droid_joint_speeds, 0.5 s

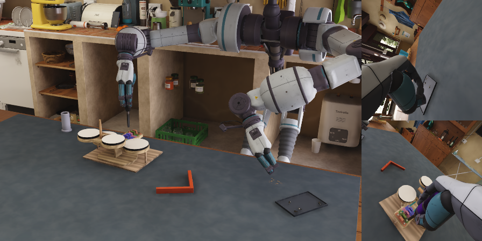R joints 25 78 9 119 77 -64 8, 610 -458 974, -1 -1 -100, 94 34 -1, 25, tips 22 36 153, 33 81 154, 9 82 154. L joints 123 30 -117 105 51 -103 99, 720 191 853, -15 47 -87, -87 -48 -11, 0, tips 24 -50 133, 28 -66 135, 9 -55 85. Torso joints 419. Base. Camera 2017 472 1547, -84 -41 -37, -44 90 0

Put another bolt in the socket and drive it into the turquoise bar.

[0.00, 0.00, -0.01, 0.00, -0.01, 0.01, 0.00, 0.91, 0.000, 0.000, 0.000, 0.000, 0.000, 0.000, 0.000, 0.000, 0.000, 0.10, -0.16, -0.14, 0.09, -0.22, 0.09, -0.39, 1.00, 0.000, 0.000, 0.000, 0.000, 0.000, 0.000, 0.000, 0.000, 0.000, 0.004, 0.000, 0.000, 0.000]
